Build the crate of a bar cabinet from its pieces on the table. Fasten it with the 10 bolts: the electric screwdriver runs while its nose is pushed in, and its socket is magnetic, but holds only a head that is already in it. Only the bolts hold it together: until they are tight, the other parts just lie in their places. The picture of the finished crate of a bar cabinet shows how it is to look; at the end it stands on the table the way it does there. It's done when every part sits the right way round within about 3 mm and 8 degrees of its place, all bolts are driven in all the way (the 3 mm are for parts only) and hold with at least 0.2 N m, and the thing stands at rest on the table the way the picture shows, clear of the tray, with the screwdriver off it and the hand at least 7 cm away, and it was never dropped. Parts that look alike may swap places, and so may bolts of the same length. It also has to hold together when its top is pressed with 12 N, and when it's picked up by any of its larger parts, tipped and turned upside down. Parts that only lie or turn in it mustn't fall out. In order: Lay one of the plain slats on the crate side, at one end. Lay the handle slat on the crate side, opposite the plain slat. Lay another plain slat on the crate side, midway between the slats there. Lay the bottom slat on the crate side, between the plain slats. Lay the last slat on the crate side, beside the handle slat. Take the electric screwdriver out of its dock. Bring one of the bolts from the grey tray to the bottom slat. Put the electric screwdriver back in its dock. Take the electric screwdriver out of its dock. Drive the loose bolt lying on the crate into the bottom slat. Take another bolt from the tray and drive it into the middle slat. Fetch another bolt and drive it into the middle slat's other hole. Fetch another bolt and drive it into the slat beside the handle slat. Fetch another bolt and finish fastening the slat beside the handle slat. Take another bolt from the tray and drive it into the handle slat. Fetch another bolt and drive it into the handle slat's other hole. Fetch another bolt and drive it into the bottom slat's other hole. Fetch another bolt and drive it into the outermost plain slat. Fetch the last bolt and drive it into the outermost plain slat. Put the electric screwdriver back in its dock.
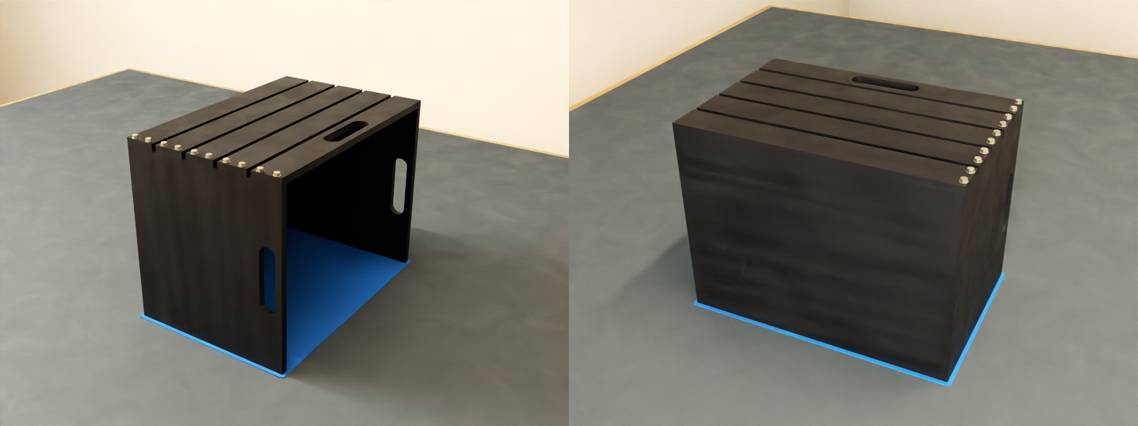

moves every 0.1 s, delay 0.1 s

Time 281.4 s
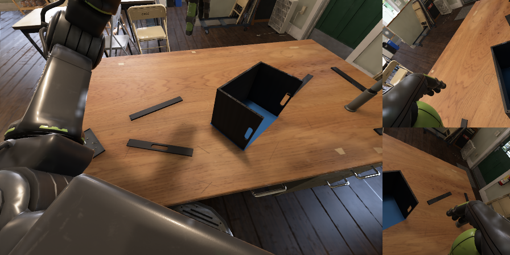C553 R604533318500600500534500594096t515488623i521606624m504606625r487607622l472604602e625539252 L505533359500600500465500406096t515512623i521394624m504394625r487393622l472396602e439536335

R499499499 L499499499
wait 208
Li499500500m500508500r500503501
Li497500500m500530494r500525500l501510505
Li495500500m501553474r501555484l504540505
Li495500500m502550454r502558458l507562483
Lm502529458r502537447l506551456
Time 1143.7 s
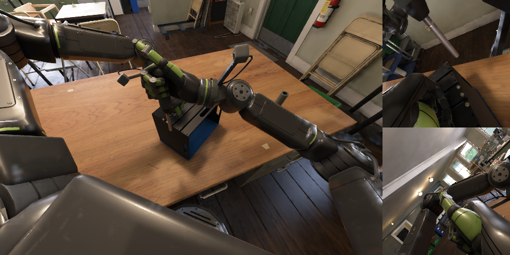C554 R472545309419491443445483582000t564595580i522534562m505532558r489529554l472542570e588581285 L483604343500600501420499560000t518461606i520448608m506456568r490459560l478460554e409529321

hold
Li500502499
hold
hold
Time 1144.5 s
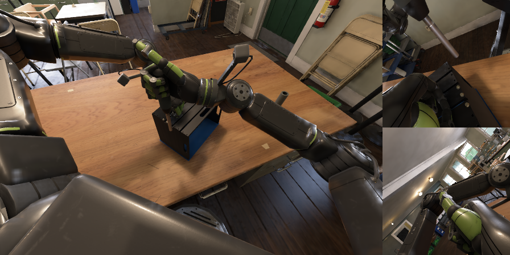C553 R472545309419491443445483582000t564595580i522534562m505532558r489529554l472542570e588581285 L483604343500600501420499560000t518461606i519448608m506456568r490459560l478460554e409529321

hold
Lt500497498
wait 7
Lt500499499i500501500
Lt500501500i500499500
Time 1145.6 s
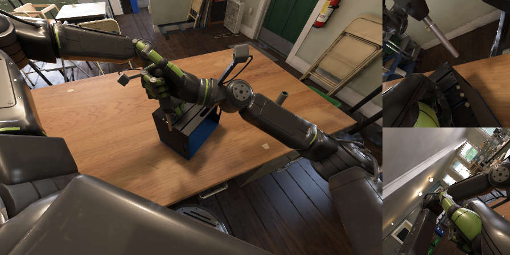C553 R472545309419491443445483582000t564595580i522534562m505532558r489529554l472542570e588581285 L483604343500600501420499560000t518461606i519448608m506456568r490459560l478460554e409529321

Lt500503500i500497500
Lt500505500i499495500
Li499495501
Lt500501500i499496501
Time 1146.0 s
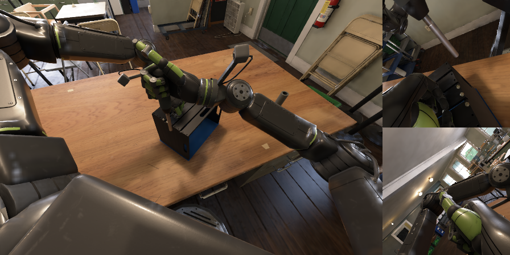C554 R472545309419491443445483582000t564595580i522534562m505532558r489529554l472542570e588581285 L483604343500600501420499560000t518465606i519446607m506456568r490459560l478460554e409529321

Li499496501
hold
Li500497501
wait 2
Li500498501
L501497498i500498502
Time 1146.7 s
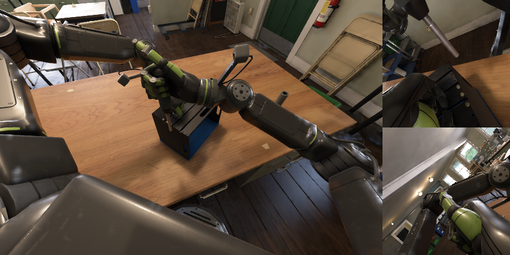C554 R472545309419491443445483582000t564595580i522534562m505532558r489529554l472542570e588581285 L483604343500600501420499560001t518465606i519442607m506456568r490459560l478460554e409529321

L500494499
L497488500500497501500i499498500m500500501r500500501l500500501
L493482502501494502500t500501500i500500499m500500503r500500502l500501502
L486478505502486503500i500500499m500500505r500500503l501501504
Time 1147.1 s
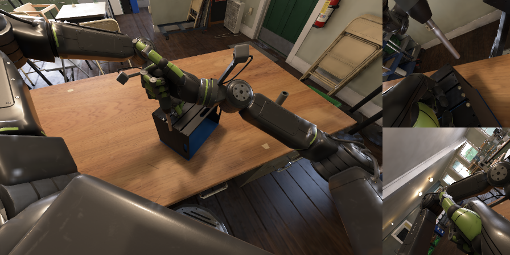C554 R472545309419491443445483582000t564595580i522534562m505532558r489529554l472542570e588581285 L483602343499600501419499559002t518465606i519440609m506456568r490459560l478460554e408528320

L478477508502478505500m500500505r500500503l501501503
R500498503500501500500 L474479510502472505500t499500501
R500498510500502500500 L473483511503469504500r500500502l500500502
R500499522500504500500 L477488510502468501500m500500501
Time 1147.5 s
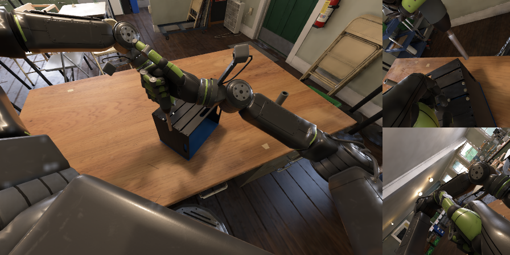C553 R472545310418491443445483582000t564595580i522534562m505532558r489529554l472542570e588581285 L474593347493600502406492533003t518466606i519440608m506456573r490459564l479461558e400525312

R499499533501506500500 L481492509501468498500r500500502
R498500539501507499500e486497507 L486496508501468495500r500501501
R498502539500507499500 L490498506501468491500
R498503532500506500500 L496500504500470488500
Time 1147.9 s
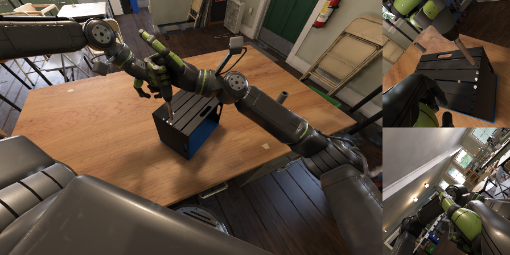C553 R471545321415490448450483585000t564595580i522534562m505532558r489529554l472542570e583581287 L466590351493600501401493492002t517465607i519440608m506457574r490459565l478461560e389528301

R499507524500505500500e488502503 L501502502499471485500
R500506516500504500500 L506504501499474482500
R500505510500503500500 L509506501498477481500
R500503504 L509507500498482483500
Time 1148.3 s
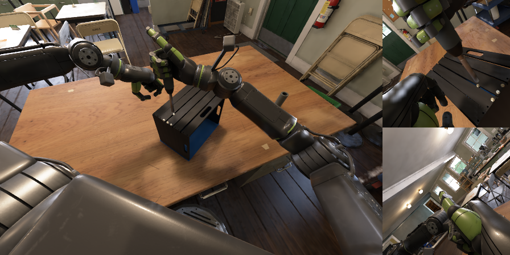C554 R470549335411490456458484589000t564595580i522534562m505532558r489529554l472542570e578583288 L466592354517599502417515446002t517465607i519440608m506457574r490460566l478461560e380543292

L508506499499488488500
L505503499500494494500
hold
L501499498500499499500
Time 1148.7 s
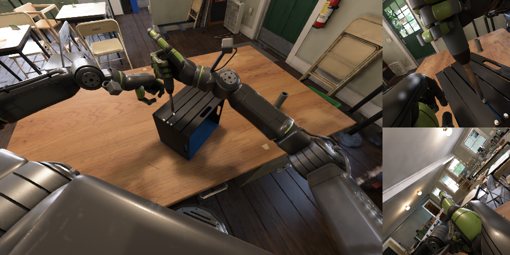C554 R470550337410490457459484590000t564595580i522534562m505532558r489529554l472542570e578584288 L469594354534594504433528431002t517465607i519440608m506457574r490460566l478461560e378559288

hold
R500498498501500499500
hold
hold
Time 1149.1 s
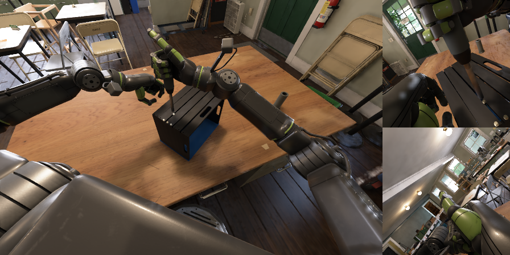C553 R470550337410490457459484590000t564595580i522534562m505532558r489529554l472542570e577584288 L469595354535594505434528430002t517465607i519440608m506457574r490460566l478461560e378560287

R501499499
hold
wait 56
R501499498
R502501498
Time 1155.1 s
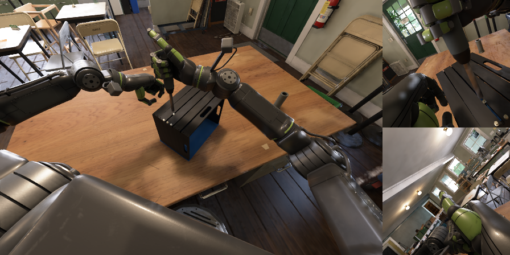C553 R470550337410490457459484590000t564595580i522534562m505532558r489529554l472542570e577584288 L469595354535594505434528431002t517465607i519440608m506457574r490460566l478461560e378560287

R502504497
R502505497
R501505497
R501504498
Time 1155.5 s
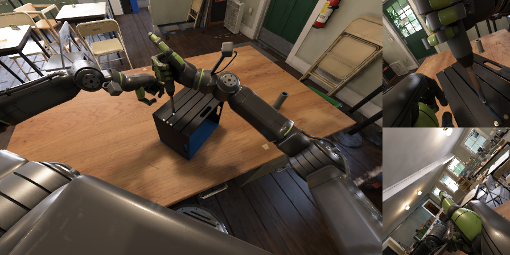C553 R471552337410490457459484590000t564595580i522534562m505532558r489529554l472542570e578585287 L469595354535594505434528431002t517465607i519440608m506457574r490460566l478461560e378560287

R501503498
hold
R501501498
hold
